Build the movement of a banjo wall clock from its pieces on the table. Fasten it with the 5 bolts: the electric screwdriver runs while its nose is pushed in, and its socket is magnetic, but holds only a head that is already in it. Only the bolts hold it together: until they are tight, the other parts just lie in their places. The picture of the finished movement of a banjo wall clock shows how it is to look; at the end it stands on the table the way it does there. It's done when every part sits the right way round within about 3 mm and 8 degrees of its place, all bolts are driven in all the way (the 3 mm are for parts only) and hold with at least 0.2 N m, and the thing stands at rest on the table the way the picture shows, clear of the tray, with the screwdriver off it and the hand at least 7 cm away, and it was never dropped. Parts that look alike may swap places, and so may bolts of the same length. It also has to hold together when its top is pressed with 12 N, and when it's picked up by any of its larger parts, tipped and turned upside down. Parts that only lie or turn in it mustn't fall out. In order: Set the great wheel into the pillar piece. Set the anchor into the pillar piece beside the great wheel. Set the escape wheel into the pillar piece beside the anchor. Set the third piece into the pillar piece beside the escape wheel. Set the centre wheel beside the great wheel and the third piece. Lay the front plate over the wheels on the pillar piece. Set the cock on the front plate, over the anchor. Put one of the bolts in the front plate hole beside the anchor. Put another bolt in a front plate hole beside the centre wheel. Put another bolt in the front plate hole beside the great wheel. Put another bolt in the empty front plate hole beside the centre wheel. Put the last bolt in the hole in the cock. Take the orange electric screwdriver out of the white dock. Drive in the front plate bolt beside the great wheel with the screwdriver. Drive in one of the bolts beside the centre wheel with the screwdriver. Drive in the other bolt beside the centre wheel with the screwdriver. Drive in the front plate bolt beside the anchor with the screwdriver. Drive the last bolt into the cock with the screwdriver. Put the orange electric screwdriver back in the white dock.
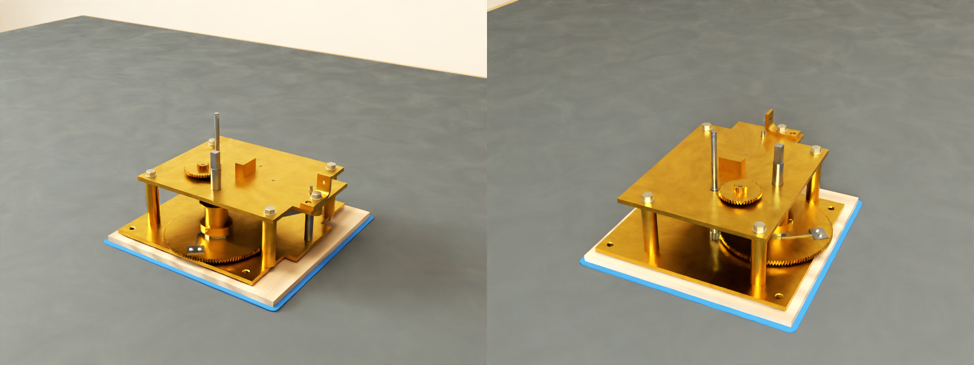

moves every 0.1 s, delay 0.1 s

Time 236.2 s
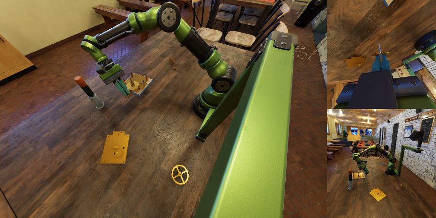C556 R455604338545582464583477551007e504537362

R500499546488515499500
R500499545488514501500
R501501545488514502500
R503503545489514504500
R506504543490514505500e520512532
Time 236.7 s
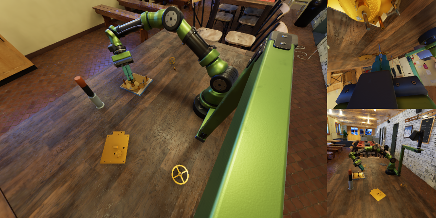C556 R455604365530568433595487529007e509543379

R507508540491513506500
R507513537492512506500
R506515527494509504500
R504513515497505503500
R501508506
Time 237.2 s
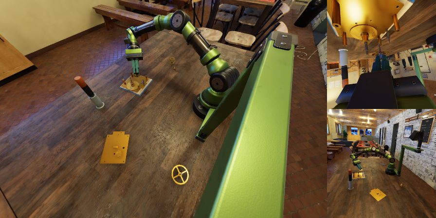C556 R459609383508559420600499510007e518550394

R501504502500501500500
hold
hold
hold
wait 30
R500505500499498500500
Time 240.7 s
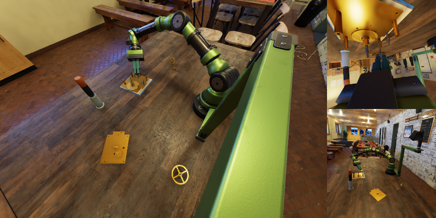C556 R459611384507559420600500509007e519551395

R500511499498496499500
R500516499498497499500
R500518500499498499500
R500514500
R500507500500500500500
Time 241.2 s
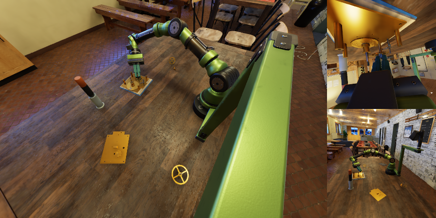C556 R459618384512557419599499513007e516557395

R500503500
hold
R500501500
R500501500
R500501500
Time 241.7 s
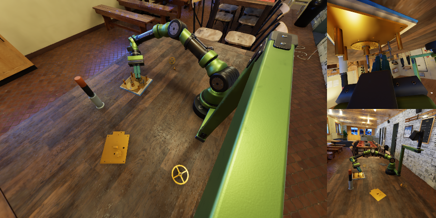C556 R459619384511557419599499513007e516558396

hold
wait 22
R500501500
R501503500
R501504500
R501503500
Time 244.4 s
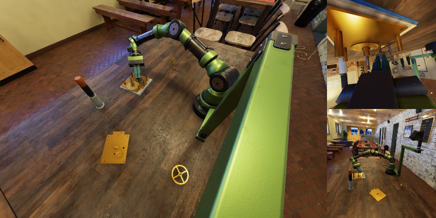C556 R459620384511557419599499513007e516558396

R500502500
R500502500
hold
R500501500
R501502500
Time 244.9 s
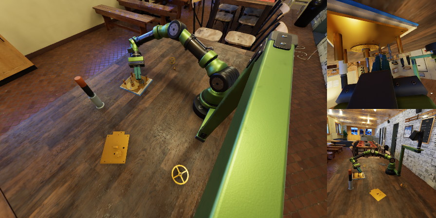C556 R459621384511557419599499513007e516559396

hold
R501502500
R501503500
hold
hold
hold
hold
hold
R501502500
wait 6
Re489494488
hold
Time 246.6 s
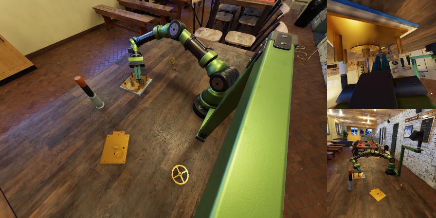C556 R459622384511557418599500513007e516559396

hold
hold
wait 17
R500502500501500500514
R500502500501500500509
hold
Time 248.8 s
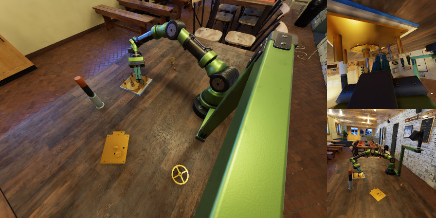C556 R459622384511557419599499513007e514557393

hold
R500501500
R499498503
R498494508500500500504
R498489511
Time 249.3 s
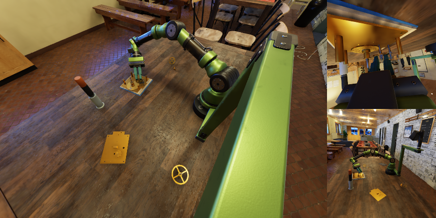C556 R459622385511557419599499513016e513557393

R498485513500500500521
R498480511
R500477506500500500516
R501478503
R500482502
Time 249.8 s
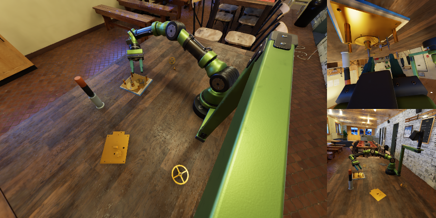C556 R459612390511558419599499512044e513558393

R500489501
hold
hold
hold
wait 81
R502499504501500500500
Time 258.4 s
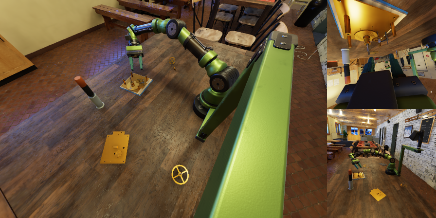C556 R459608390511557419599499513044e514556393

R505497510504502501500
R510496517508504502500
R514497522511505503500
R518499525514506503500
R520500525516507503500
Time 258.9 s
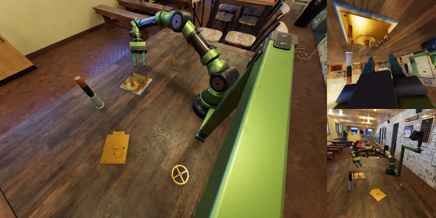C556 R463607397505566425600501508044e519549393

R521501524516507503500
R522502523516507503500
R522503523517507502500
R522503523517506501500
R523503523517506500500
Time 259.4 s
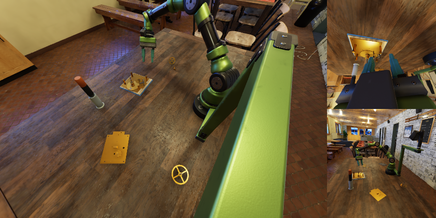C556 R475608411492587451600506495044e530532389

R523503522517506499500
R524503522517507499500
R525504521517507499500
R526504521517506498500
R526503520517506497500
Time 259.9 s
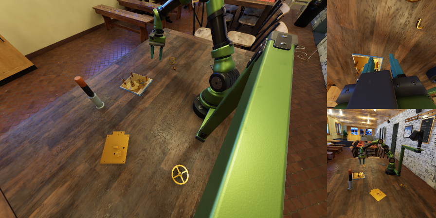C556 R488610423489598481599508485044e538521380

R526503519516506496500
R527505518516506496500
R527506518516507495500
R527505518516507494500
R527505517515506494500
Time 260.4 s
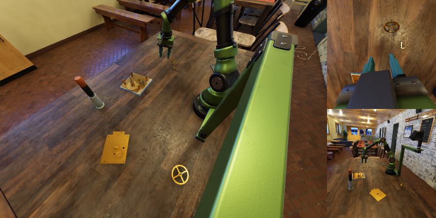C556 R502612433496599512597507475044e542514372

R526506515514505495500
R521508512511504495500
R514508510507503496500
R508507507504502498500
hold
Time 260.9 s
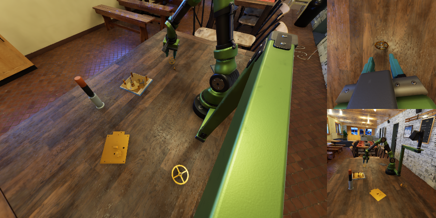C556 R513616440505595531595505469044e540513368

hold
hold
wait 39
R500501500500500499494
R500505501501501498500
R500509502503503496484e491505503
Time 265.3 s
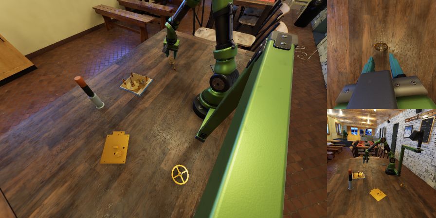C556 R514617440507594532595504469044e539514368

R499513503505505495500
R498516504506505494491
R500517505506505493500
R501517505506505493500
R503516506504504496500
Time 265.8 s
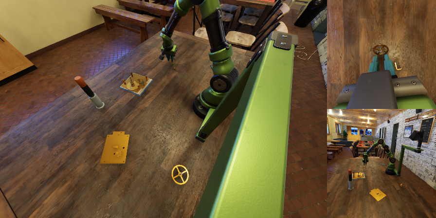C556 R513625442520590540592497461020e530519370

R504514506
R503509504
R500504502
R500502501
hold
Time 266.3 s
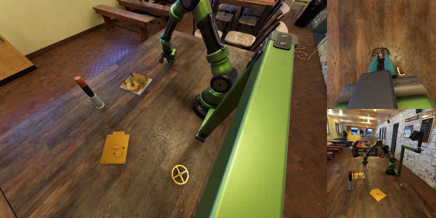C556 R514630445523588541591496458020e524523372

R501502501
hold
R500502501
R500501501500500499481
R500501501
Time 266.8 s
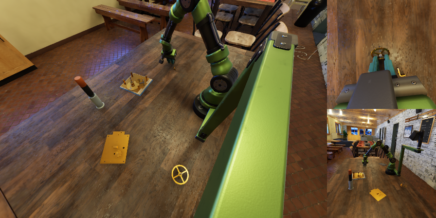C556 R515631445523588541591496458020e523524372

R500500501500500500500
R500500500
hold
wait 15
R500499500
R500492500
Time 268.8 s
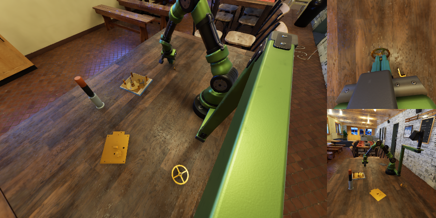C556 R515631445523588541591496458007e523524372

R499484500500499500500
R497478499499495498500
R494475498498490496500
R490478496497486495500
R489485495496484494500
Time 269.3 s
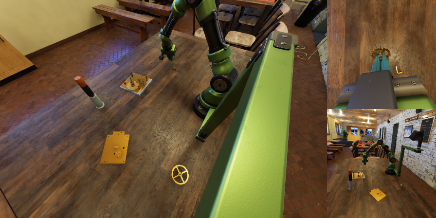C556 R513622445522588542594493466007e527520369

R488490494496483493500
R487492493497483493500
R486493493497483494500
R487494494496483494500
R487495494496483494500
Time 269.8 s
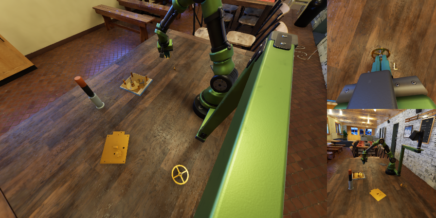C556 R507616441520588543598480497007e530517367

R488496493497483493500
R489496492497482493500
R489496492497482493500
R489497492497483494500
R488498492497483494500
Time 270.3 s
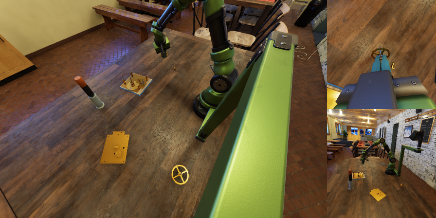C556 R500614438517589543590469530007e531516366

R488498493497483493500
R489497493498483493500
R489497492498483494500
R489497492498482494500
R489497492497482493500
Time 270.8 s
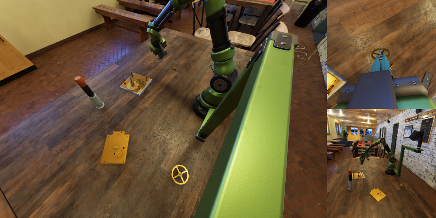C556 R494612433513589544572461558007e531515365

R489497492497483493500
R489498492498483493500
R489498491498483493500
R489498491498483494500
R489498492498482494500
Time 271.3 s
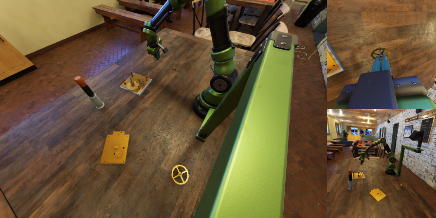C556 R488611429511589544544456579007e532515364

R489499492498482493500
R488499492499483493500
R488499492499483493500
R489499491498483493500
R490499491498483494500
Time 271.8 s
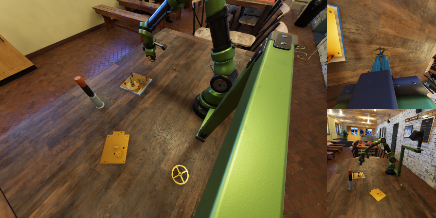C556 R482610424508589544510455589007e531515363

R489499492499482494500
R489499492499482493500
R489499490499483493500
R489499490499483494500
R489499490499482494500
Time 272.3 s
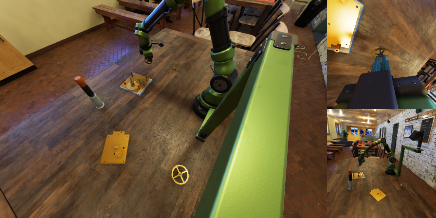C556 R476610419505590544475459588007e530515363

R490500490499482493500
R490500491499483493500
R490500491499483493500
R491500490499482493500
R492500490500482494500
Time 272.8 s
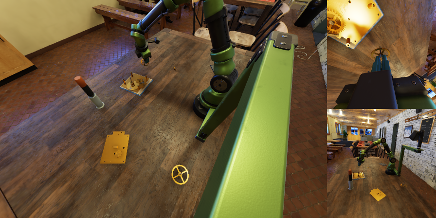C556 R471610414502590543443465575007e529516363

R491500490500483494500
R491499490500483493500
R491499490499482493500
R490500489499482494500
R490501489500483494500
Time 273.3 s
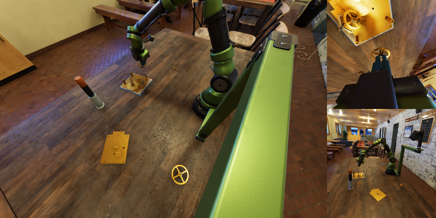C556 R466609409499590543418475551007e529516362

R490501489500483493500
R491501490500482493500e498503504
R491501490500482494500
R491501490500483494500
R491501489501483494500
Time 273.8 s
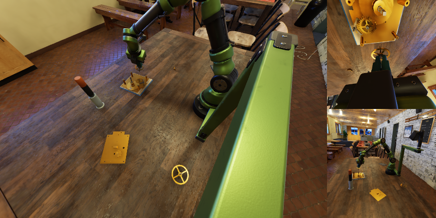C556 R461610404496591542404485525007e527517363

R491503488501482494500
R492504489500483494500
R493503491500485494500
R494502492500489496500
R496503494500493497500
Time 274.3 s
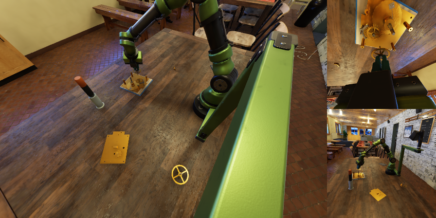C556 R456611397494591541400497490007e525518363

R498502497500496499500
hold
hold
hold
hold
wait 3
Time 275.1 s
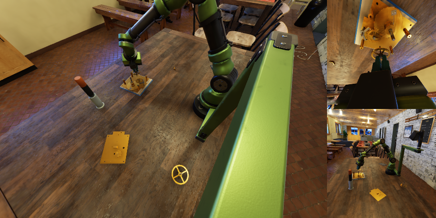C556 R455612396493591540401499483007e525518363

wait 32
R500502500
R500509500500498499500
R499516500499496499500
R499518500
R500516501
R500510500
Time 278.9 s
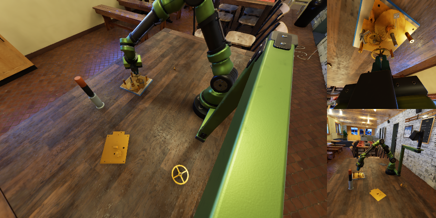C556 R455617396492592539402500480007e523520365

R500504499
R500501499
R500501500
R500501500
R500501500
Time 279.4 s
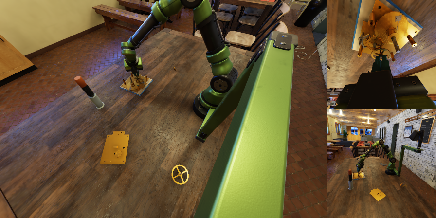C556 R455620396492592539402500480007e522521365

hold
hold
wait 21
R500501500
R500502500
R500502500
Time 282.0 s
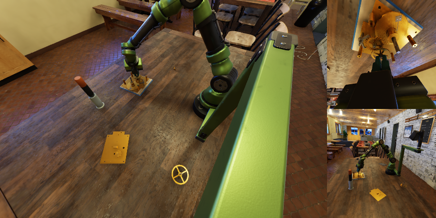C556 R455621396492592539402500480007e521521365

R500502500
R500502500
R501503500
hold
R500501500
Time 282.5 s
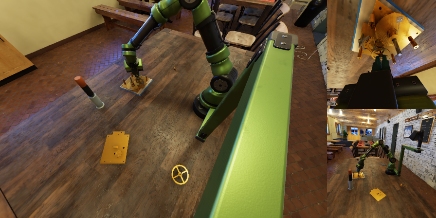C556 R455622396492592539402500480007e521522365

R500501500
R500502500
hold
hold
hold
R500502500
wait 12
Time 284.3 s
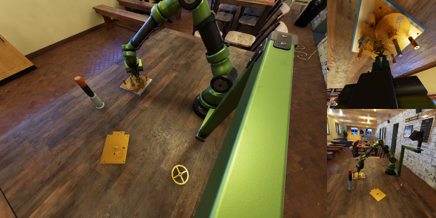C556 R455623396492592539402500480007e521522366

hold
Re496498488
hold
R500501500
hold
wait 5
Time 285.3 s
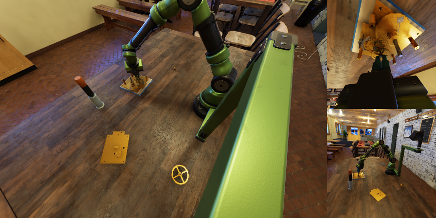C556 R455623396492592539402500480007e520522362

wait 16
R500500500
R500499500
R500498500
hold
hold
hold
hold
hold
R499499500
R499500499
R499502499
R499503499
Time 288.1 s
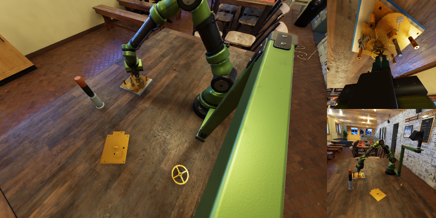C556 R455623396492592540402501480007e520522362

R499504499
hold
R499502499
hold
hold
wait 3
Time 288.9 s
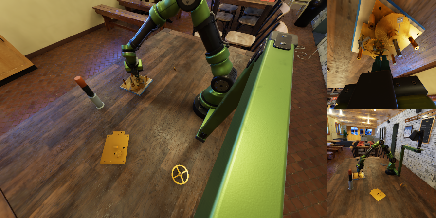C556 R455623396493592540402501480007e519522362

hold
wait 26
R499502499500500501514
R499502499500500501508
hold
hold
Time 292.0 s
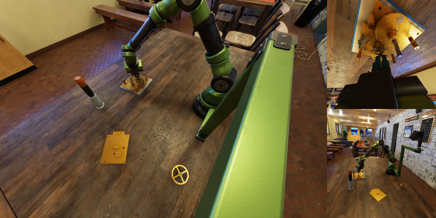C556 R455623396493591540402501480007e519522362

hold
hold
hold
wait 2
R502496498
R502490496500500500505
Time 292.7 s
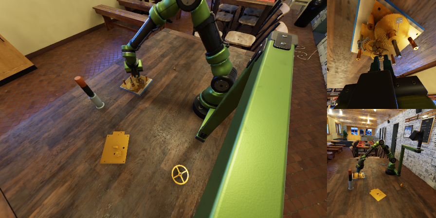C556 R455623396492591540402500480015e519522362

R502484495
R501479494500500500522
R501475495
R500473496500500500511
R500478498
